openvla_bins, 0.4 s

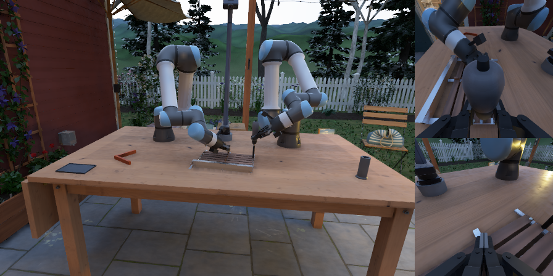R 109 60 1300, 59 33 74, 72 19 -67, 0. L 254 -9 1217, -80 48 35, 24 -28 93, 29. Camera 470, 1 -96 -28

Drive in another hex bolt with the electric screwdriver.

128 128 128 128 128 128 1 128 129 128 128 128 128 0
